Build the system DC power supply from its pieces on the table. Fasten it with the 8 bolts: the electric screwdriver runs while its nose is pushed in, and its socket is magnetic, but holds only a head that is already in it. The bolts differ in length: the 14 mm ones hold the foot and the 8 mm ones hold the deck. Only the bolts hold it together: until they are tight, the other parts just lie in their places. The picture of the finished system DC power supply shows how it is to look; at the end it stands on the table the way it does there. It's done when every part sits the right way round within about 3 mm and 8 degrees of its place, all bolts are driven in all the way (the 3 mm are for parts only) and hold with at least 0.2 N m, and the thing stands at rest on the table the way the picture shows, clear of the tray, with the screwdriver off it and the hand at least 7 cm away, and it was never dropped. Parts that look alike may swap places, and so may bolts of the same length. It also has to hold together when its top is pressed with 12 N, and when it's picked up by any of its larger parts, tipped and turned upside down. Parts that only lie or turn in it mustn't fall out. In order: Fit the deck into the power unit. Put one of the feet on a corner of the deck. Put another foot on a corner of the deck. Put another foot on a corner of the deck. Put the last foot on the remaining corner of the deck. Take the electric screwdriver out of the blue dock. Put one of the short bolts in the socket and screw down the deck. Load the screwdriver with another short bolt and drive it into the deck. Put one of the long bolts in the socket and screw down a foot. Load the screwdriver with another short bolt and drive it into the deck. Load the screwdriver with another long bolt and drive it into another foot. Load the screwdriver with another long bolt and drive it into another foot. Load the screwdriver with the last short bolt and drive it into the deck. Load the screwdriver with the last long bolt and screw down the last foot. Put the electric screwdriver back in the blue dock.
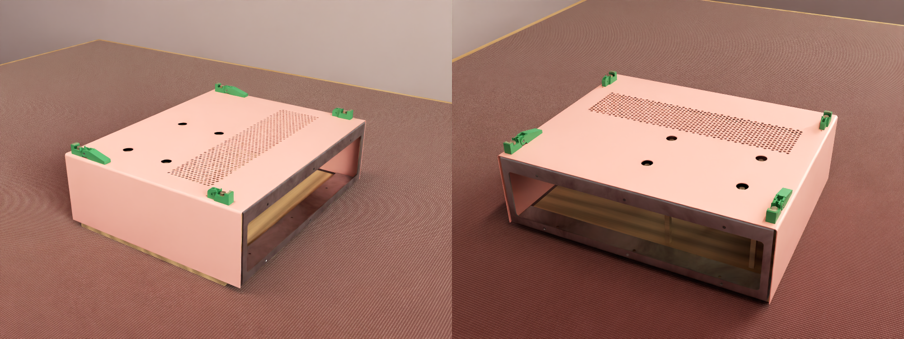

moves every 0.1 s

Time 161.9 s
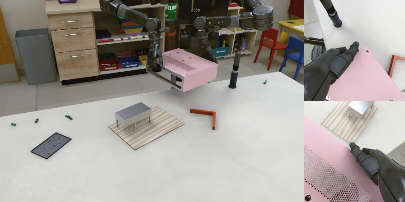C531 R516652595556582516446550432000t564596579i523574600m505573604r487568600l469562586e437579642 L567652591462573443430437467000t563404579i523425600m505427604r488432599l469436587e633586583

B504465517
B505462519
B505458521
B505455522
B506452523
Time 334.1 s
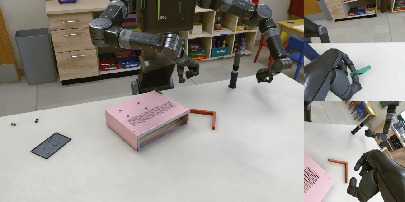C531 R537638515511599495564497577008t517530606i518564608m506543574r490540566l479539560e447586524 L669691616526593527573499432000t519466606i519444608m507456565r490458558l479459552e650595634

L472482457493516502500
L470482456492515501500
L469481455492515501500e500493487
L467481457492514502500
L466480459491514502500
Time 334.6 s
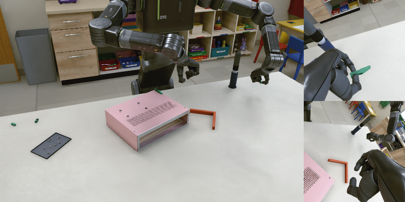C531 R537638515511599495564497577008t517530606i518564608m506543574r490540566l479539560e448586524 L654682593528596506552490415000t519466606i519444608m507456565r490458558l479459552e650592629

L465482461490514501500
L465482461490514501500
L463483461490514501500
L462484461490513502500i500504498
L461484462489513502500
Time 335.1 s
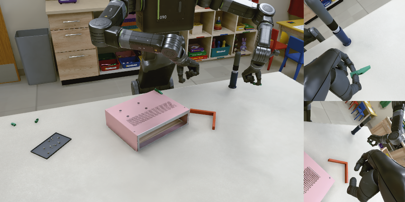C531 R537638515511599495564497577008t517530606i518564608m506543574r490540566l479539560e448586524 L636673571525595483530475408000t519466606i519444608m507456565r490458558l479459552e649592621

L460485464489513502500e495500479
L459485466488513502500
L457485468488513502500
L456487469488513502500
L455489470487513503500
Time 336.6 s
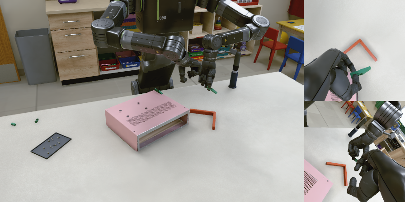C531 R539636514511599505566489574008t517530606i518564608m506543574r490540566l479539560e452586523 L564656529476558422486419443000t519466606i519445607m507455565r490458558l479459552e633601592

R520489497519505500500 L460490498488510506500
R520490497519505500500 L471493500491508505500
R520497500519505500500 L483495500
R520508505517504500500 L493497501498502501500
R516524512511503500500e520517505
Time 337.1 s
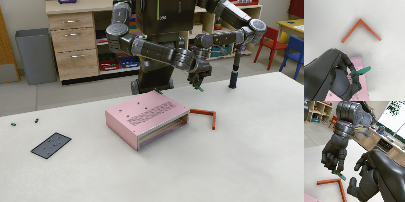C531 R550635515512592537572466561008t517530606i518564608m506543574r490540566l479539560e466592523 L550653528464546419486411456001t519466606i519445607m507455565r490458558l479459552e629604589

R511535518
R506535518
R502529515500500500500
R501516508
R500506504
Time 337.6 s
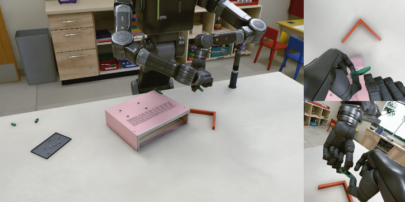C531 R553650522512591541573464559008t517530606i518564608m506543574r490540566l479539560e469601526 L550653528463546419486411456001t519466606i519445607m507455565r490458558l479459552e629604590

L500499500
hold
hold
hold
Lt499497499
hold
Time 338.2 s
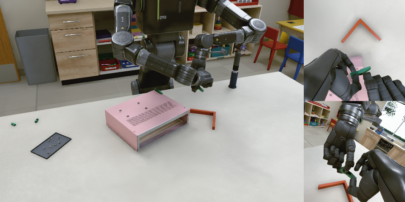C531 R553650522512591540573464559008t517530606i518564608m506543574r490540566l479539560e469601526 L550653528463546419486411456001t519466606i519445607m507455565r490458558l479459552e629604590

hold
Lt500497499
hold
hold
Li501503499
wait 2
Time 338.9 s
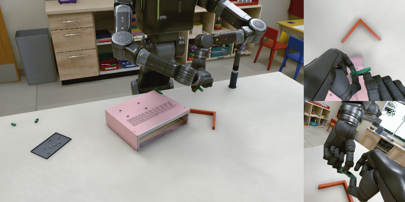C531 R553650522512591540573464559008t517530606i518564608m506543574r490540566l479539560e469601526 L550653528463546419486411456001t518465606i519445608m507455565r490458558l479459552e629604590

Li500503498
hold
hold
hold
Lt501497499
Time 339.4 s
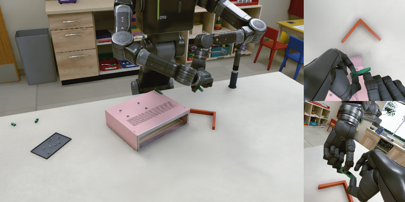C531 R553650522512591540573464559008t517530606i518564608m506543574r490540566l479539560e469601526 L550653528463546419486411456000t518465606i519445608m507455565r490458558l479459552e629604590

hold
hold
hold
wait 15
R500501502499501500500
R501505504497505502500
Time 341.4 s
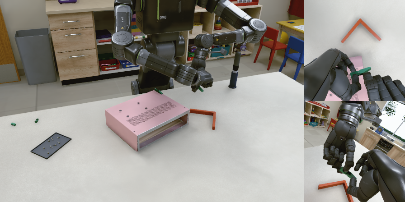C531 R554650522512591540573464558008t517530606i518564608m506543574r490540566l479539560e469601526 L550653528463546419486411456000t519465606i519445607m507455565r490458558l479459552e629604590

R501508506496507503500
R501509506497505503500
R501507504498502501500
R501504502499501500500
hold
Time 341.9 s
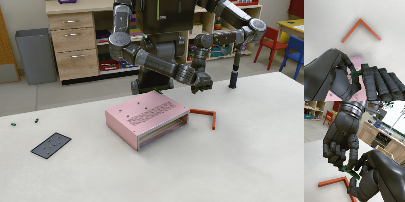C531 R554654524512593535578469555008t517530606i518564608m506543574r490540566l479539560e466602526 L550653528463546419486411456000t519465606i519445607m507455565r490458558l479459552e629604590

hold
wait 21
Lt500497498
hold
Li500502499
hold
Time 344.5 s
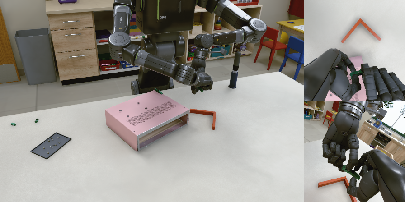C531 R554654524512593535578469554008t517530606i518564608m506543574r490540566l479539560e466602526 L550653528463546419486411456000t519465606i519445608m507455565r490458558l479459552e629604590

hold
hold
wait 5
Rt500504500i500496500
Rt500505500i500495500
Ri500495500
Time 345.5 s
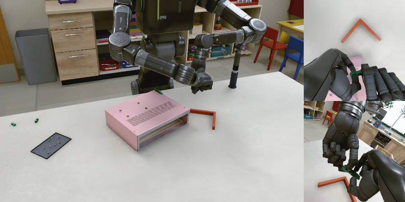C531 R554654524512593535578469554004t517533606i518561608m506543574r490540566l479539560e466602526 L550653528463546419486411456000t519465605i519444608m507455565r490458558l479459552e629604590

Ri501495500
Rt500501500i501495500
Rt500501500i500497500
Rt500499499i500498498 Lt500498500
Rt500502498i500497497m500500498r500500498l500500498
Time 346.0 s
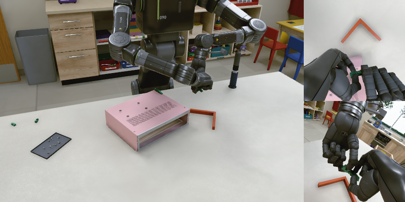C531 R554654524512593535578469554000t517535607i518557609m506543574r490540566l479539560e466602526 L550653528463546419486411456000t519465606i519444608m507455565r490458558l479459552e629604590

Rm500500497r500500497
Rt501504499i501496499m500500497l501500497 Li501503498
Rm500500497r500500497
Rm500500497r500500497l500500498
Rt500504498m500500497l500500498 Lt500498499i500502499
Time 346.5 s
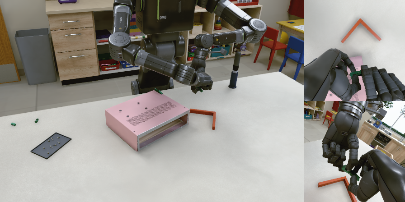C531 R554654524512593535578469554000t518535606i519556608m507543569r490540562l479539556e466602526 L550653528463546419486411456001t518465606i519445607m507455565r490458558l479459552e629604590

Rm500500497r500500497l500500498 Lt500499500i500501500
Ri500496498m500500497l500501498 Lt500501500i500499500
Rr500501498l500501498 Lt500502500i500498500
Rm500501498 Lt500503500i499498500
Rr500501499l500501499 Lt500503500i499497500
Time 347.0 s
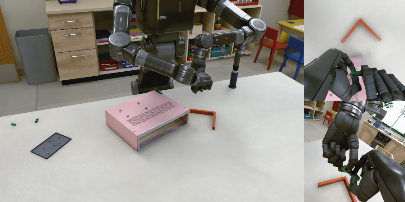C531 R554654524512593535578469554000t517535606i519556608m507544565r490541559l479540553e466602526 L550653528463546419486411456004t518467606i519443608m507455565r490458558l479459552e629604590

Rr500501499l500501499 Lt500504500i499494500m500501502r500500502l500500502
Lt500501500m500501505r500502503l500501502
Rr500501499 Lm500501507r500501506l500502505
Lm499500506
Lt499500500m499500504r500500504l500501504
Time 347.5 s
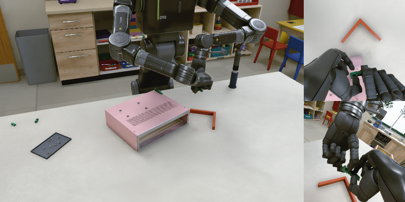C531 R554654524512593535578469554000t517535606i519556608m507544565r490542557l479541552e466602526 L550653528463546419486411456008t518470606i518437608m507456571r490459563l479461557e629604590

hold
Lm500500502r500500502l500500502
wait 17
Rt501504498
hold
hold
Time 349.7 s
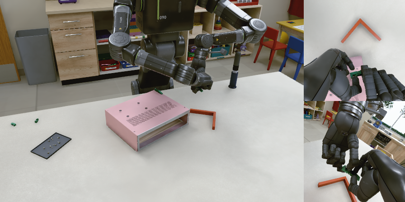C531 R554654524512593535578469554000t517535606i519556608m507544565r490542557l479541552e466602526 L550653528463546419486411456008t517470606i518436608m506457574r490459566l478461559e629604590

hold
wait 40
L500497502
L504494509
L508489518
L513482529
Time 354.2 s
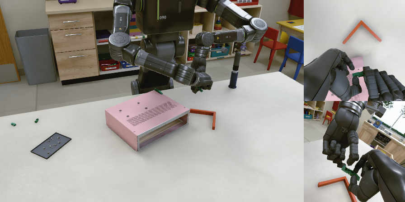C531 R554654524512593535578469554000t518535606i519556608m507544565r490542557l479541552e466602526 L552651531463546419486411456008t517470606i518436608m506457574r490459566l478461559e631603592

L515477533500498501500
L512479521500491504500
L508483505500485507500
L505487493501483509500
L504489489501483510500
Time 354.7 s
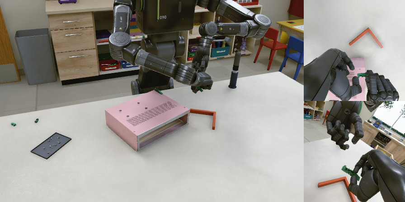C531 R554654524512593535578469554000t518535606i519556608m507544565r490542557l479541552e466602527 L558641539474543414501411455008t517470606i518436608m506457574r490459566l478461559e637600598

L504490489501482510500
L504490490501482510500
L504491491501483510500
L505491491501483510500
R499499501 L506491491501483510500
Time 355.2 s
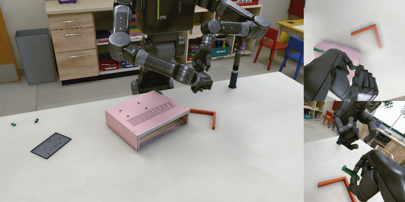C531 R554654524512593535578469554000t518535606i519556608m507544565r490542557l479541552e466602526 L561637533494543410531415458008t517470606i518436608m506457574r490459566l478461559e636602598

R496499500 L506491491501483510500
R485501499499500500500e488496499 L506491492502483510500
R472503497497499501500 L506492494502483510500
R458504494496499501500 L507493494502483510500
R449505493496499502500 L508494495502483510500
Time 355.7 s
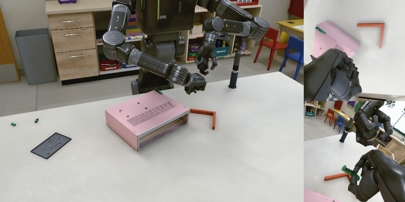C531 R544656522511594532578472556000t518535606i519556608m507544565r490542557l479541552e457600526 L566633528513546412557424469008t517470606i518436608m506457574r490459566l478461559e635604598

R445506493495499502500e456494506 L509494495502483511500
R445506493495499501500 L509495496502483511500
R444505494495499501500 L509495496502483511500
R445503494495499502500e460490512 L509494497502484510500
R445504494495499502500 L510495497503484510500
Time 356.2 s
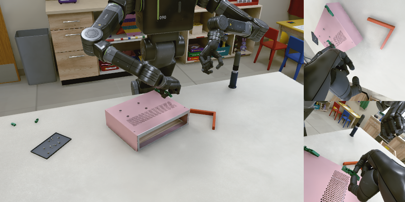C531 R516659518508597523578479559000t518535606i519556608m507544565r490542557l479541552e435597531 L571631526529554421577438486008t517470606i518436608m506457574r490459566l478461559e635606600

R446504492495499502500 L510496498503484511500
R445505493495499502500 L510496498503483511500
R445504492495499502500e470489515 L511496499503483511500
R446505493495499502500 L511497499503484511500
R446505493495499502500 L511497500503484511500
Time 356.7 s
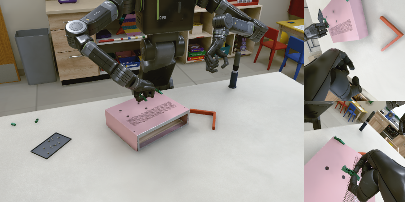C531 R488661513506599514577487562000t518535606i519556608m507544565r490542557l479541552e418592539 L576630525539565434589455508008t517470606i518436608m506457574r490459566l478461559e636607602

R446506494495499502500 L511497500503484511500
R445507493495499502500 L511498501503484511500
R446507493495499502500e481490515 L511499501503483511500
R451508493495499502500 L511499501503484511500
R462514494496499502500 L512500501504484511500
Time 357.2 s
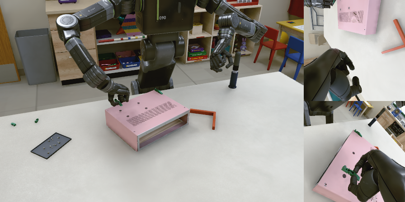C531 R460665508503600505577494564000t518535606i519556608m507544565r490542557l479541552e407588547 L582630525541576450590472532008t517470606i518436608m506457574r490459566l478461559e636609605

R474520496497499501500 L512500502504484511500
R488522499 L512501502504484511500
R496519500 L513501503503484512500
R500510501 L513500503503483512500
L513500503504484511500
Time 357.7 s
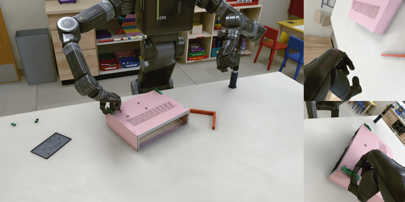C531 R453675507502600503576496565000t518535606i519556608m507544565r490542557l479541552e408592548 L588631527536587467582487556008t517470606i518436608m506457574r490459566l478461559e638611609

R501499501 L512501504504484511500
L512502505504484511500
L512502505504484511500
L513502505504484511500
L514502505504484511500
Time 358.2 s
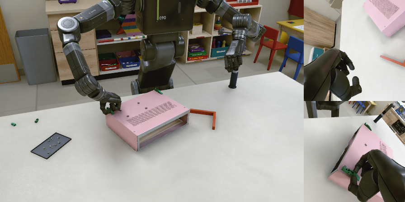C531 R453675507502600503576497565000t518535606i519556608m507544565r490542557l479541552e408592548 L593632529525595483565496576008t517470606i518436608m506457574r490459566l478461559e639612614

L514503506504484511500
L513503506504484511500
L513503506504484511500
L513503506504484511500
L512503505504486510500
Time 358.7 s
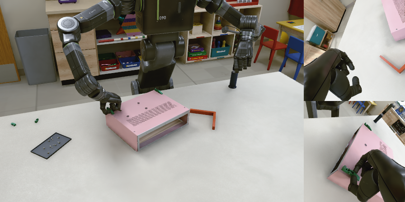C531 R453675507502600503576497565000t518535606i519556608m507544565r490542557l479541552e408592548 L600634532509600495540501592008t517470606i518436608m506457574r490459566l478461559e640613621

L509503505504489508500e498504508
L507502504503492506500
L504501503501495503500
hold
hold
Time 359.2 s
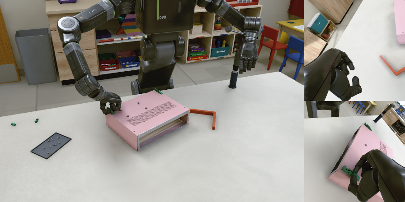C531 R453675507502600503576497565000t518535606i519556608m507544565r490542557l479541552e408591548 L602636533500600499528501596008t517470606i518436608m506457574r490459566l478461559e639614624

hold
hold
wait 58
R500499500501501500500
hold
R500499500501500500500
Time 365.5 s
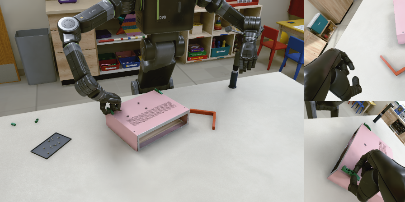C531 R453675507502600504577496564000t518535606i519556608m507544565r490542557l479541552e408592547 L602636533500600499528501596008t517470606i518436608m506457574r490459566l478461559e639614624

hold
hold
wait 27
R500499501500500499500
hold
hold
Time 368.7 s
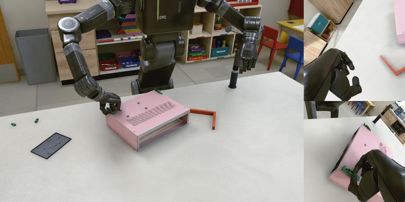C531 R453675507503600504576495564000t518535606i519556608m507544565r490542557l479541552e409592547 L602636533500600499528501596008t517470606i518436608m506457574r490459566l478461559e639614624

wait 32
Rt501502499i501497499
Rt500501500i500499500
R500498501t500499500i500501500
Rt500499500i500502500
Rt500498500i500502499
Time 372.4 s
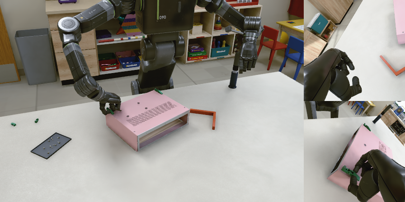C531 R453675507503600504576495564002t518534606i519557608m507544565r490542557l479541552e409592547 L602636533500600499528501596008t517470606i518436608m506457574r490459566l478461559e639614624

Rt500497501i500502500
Rt500498500
Rt500500499i499503500m500499504r500500502l500499502
Rt500499500i499505500m500500506l500500503
Rt500495500i499508500m500499507r500498506l500499503
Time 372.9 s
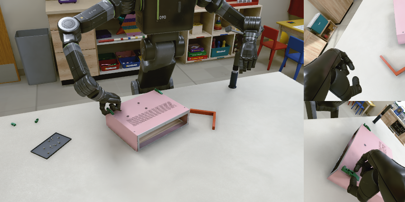C531 R453675507503600504576495564006t518532606i518562608m507544569r490542559l478541554e409592547 L602636533500600499528501596008t517470606i518436608m506457574r490459566l478461559e639614624

R501498501m500500505r500499505
Rm500500504r500500504l500500502
Rr500500502l500500502
Rr500500502
Rr500499502l501499503
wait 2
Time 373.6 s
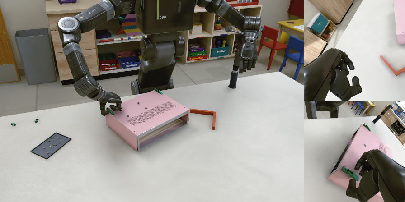C531 R453675507503600504576495564014t518527606i517567608m507544574r490540566l479539559e408592547 L602636533500600499528501596008t517470606i518436608m506457574r490459566l478461559e639614624

R500499501
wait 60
R500496501
R500489500
R500480500
R500473500
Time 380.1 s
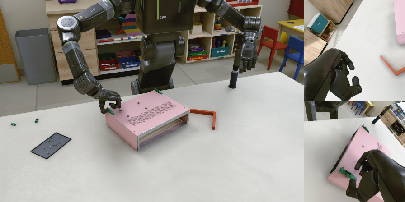C531 R453671507503600504576495564014t518527606i517567608m507544574r490540566l479539559e407590548 L602636533500600499528501596008t517470606i518436608m506457574r490459566l478461559e639614624

R492473502500500502500
R476480504501499506500
R461492506502499510500
R452503506502500513500
R448510506502500514500
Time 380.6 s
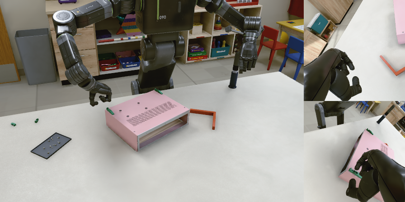C531 R438664508491599506576503565014t518527606i517567608m507544574r490540566l479539559e403585552 L602636533500600499528501596008t517470606i518436608m506457574r490459566l478461559e639614624

R448511508502499515500
R449510509501499515500e495494505
R450509509501499515500
R450509508501499515500
R450512509502499515500
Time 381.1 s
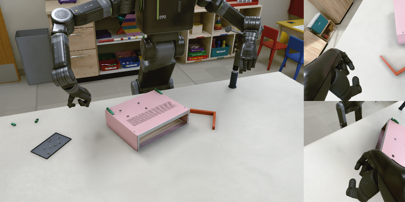C531 R411669512466594508572521566014t518527606i517567608m507544574r490540566l479539559e400584555 L602636533500600499528501596008t517470606i518436608m506457574r490459566l478461559e639614624

R449513509502499514500
R449513508501499514500
R448513509501499515500
R449512508501499515500
R450512509502499515500
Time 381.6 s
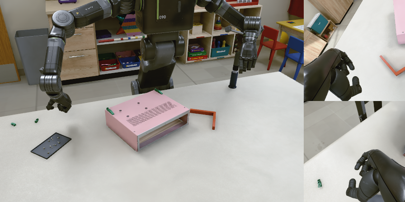C531 R383676516443582510564536568014t518527606i517567608m507544574r490540566l479539559e401587555 L602636533500600499528501596008t517470606i518436608m506457574r490459566l478461559e639614624

R452510508501499514500
R457509507501499513500
R467506505501499510500
R479504503500499506500
R490501502500500503500
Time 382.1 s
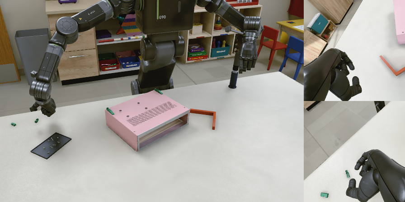C531 R363680519429569511555546569014t518527606i517567608m507544574r490540566l479539559e405593552 L602636533500600499528501596008t517470606i518436608m506457574r490459566l478461559e639614624

hold
hold
hold
hold
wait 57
R501499500500499500500
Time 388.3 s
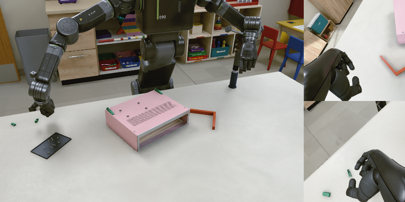C531 R362680519428569511555547569014t518527606i517567608m507544574r490540566l479539559e405594552 L602636533500600499528501596008t517470606i518436608m506457574r490459566l478461559e639614624

R501499501501496501500e500497498
R500500502503492501500
R500499502506487502500
R500500503508484502500
R501500502508482502500
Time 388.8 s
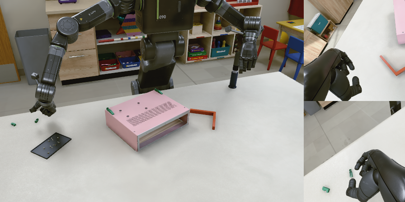C531 R362681519425566502539541582014t518527606i517567608m507544574r490540566l479539559e405593552 L602636533500600499528501596008t517470606i518436608m506457574r490459566l478461559e639614624

R500500503508481502500t500499500
R500499503508481502500
R500499503508482502500i500501499
R500500503508482502500
R500500503508482502500
